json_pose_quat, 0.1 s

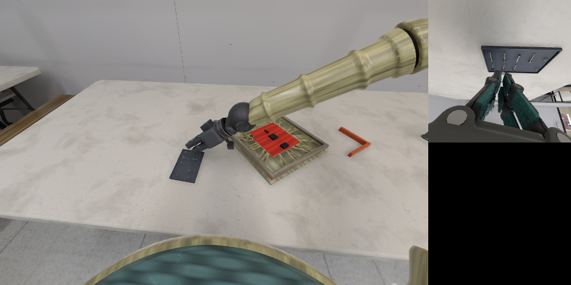R 539 129 830, 9 71 -70, -94 28 17, 6. Base. Head 6 44. Camera 133 6 1262, 71 8 -70, 11 -99 0
{"arm": {"position": [0.539, 0.129, 0.830], "rotation": [0.258, -0.523, 0.759, 0.292], "gripper": 0.006}, "base": [0.000, 0.000, 0.000], "head": [0.109, 0.775]}

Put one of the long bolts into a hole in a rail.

{"arm": {"position": [0.556, 0.122, 0.833], "rotation": [0.218, -0.513, 0.784, 0.275]}, "base": [0.000, 0.000, -0.001]}
